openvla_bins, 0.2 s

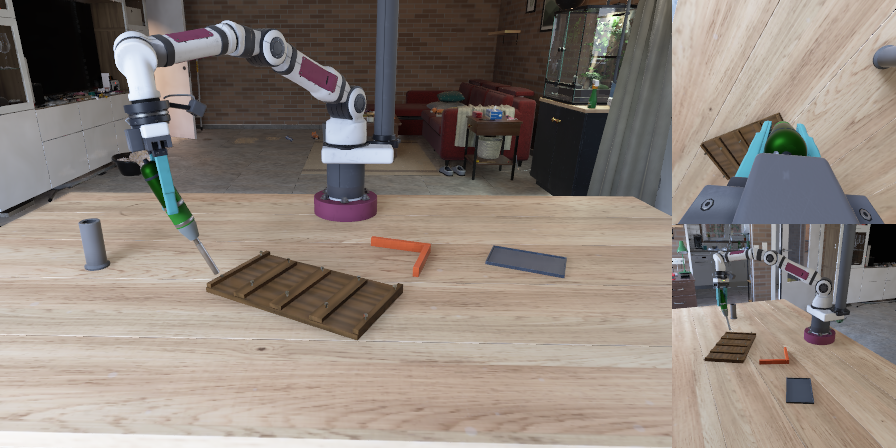R -285 -32 815, 12 95 28, -49 -19 85, 36. Camera 410, 0 -94 -34

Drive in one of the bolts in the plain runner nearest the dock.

128 128 128 128 128 128 82
